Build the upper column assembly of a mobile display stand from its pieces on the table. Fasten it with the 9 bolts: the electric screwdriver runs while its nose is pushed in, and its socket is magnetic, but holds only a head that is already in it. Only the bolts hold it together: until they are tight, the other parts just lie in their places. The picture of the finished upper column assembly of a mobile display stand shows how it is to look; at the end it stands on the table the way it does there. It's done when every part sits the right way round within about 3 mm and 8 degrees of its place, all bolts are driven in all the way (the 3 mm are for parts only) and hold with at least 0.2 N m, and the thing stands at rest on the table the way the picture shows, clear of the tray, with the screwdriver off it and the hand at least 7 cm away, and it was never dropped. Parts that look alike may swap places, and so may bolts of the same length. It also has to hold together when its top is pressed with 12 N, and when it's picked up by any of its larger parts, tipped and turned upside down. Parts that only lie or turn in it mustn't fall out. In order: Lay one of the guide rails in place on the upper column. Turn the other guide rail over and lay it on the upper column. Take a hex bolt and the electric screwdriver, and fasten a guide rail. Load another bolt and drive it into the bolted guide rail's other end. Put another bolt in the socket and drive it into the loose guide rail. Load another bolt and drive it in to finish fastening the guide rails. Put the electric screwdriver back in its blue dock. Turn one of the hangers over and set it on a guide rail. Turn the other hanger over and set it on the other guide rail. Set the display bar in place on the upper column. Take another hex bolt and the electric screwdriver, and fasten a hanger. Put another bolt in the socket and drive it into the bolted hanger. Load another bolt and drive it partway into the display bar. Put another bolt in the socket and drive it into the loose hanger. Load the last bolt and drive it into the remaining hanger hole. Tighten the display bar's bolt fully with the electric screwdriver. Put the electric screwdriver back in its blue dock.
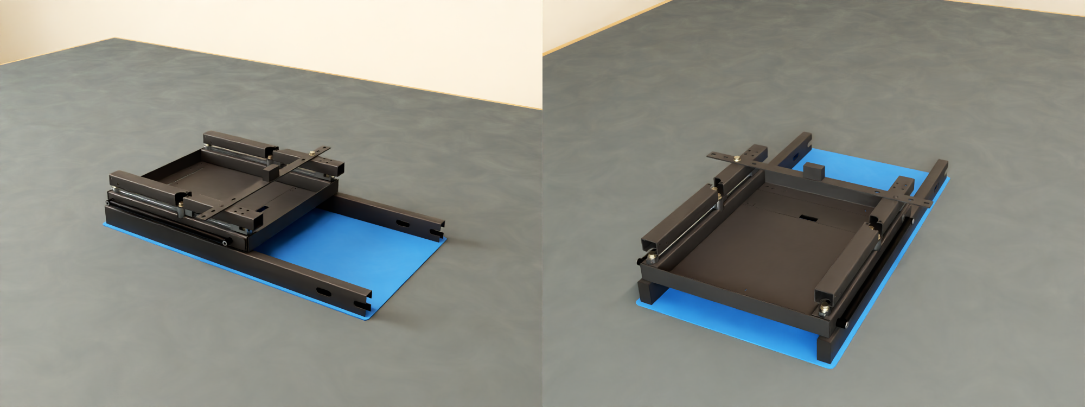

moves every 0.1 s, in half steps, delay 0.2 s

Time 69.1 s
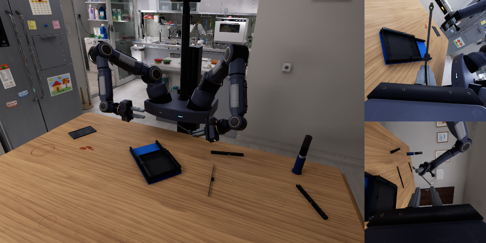C528 R455620499593500463500400501025e391552560 L514633478418543537497432573003e563542499

L407462563569484510500
L411464560565484509500
L410466558561486510500
L415474552546488508500
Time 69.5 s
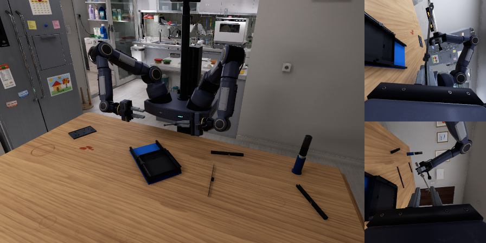C528 R455620499593500463500400500025e391552560 L497626490411519541496407536003e559543497

L418482548530492504500
L424490540515496502500
L430494534
L450498522e466502497
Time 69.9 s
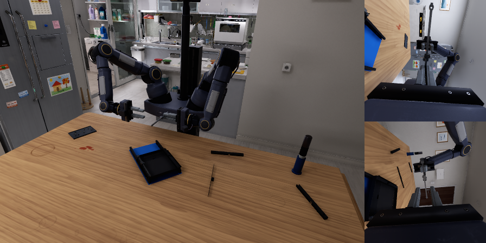C528 R455619499593500463500400500025e391552560 L476620502407500537500400500003e552546494

L471500514
L488498508
L497498503
hold
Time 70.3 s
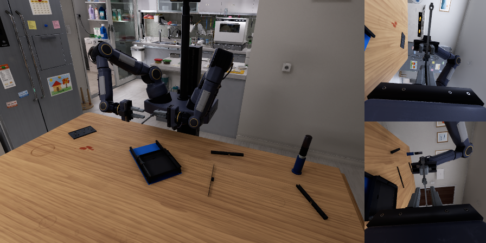C528 R455620499593500463500400500025e391552560 L467620506407499537500400499003e547547493

hold
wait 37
R502498499
R507500494
R515500486
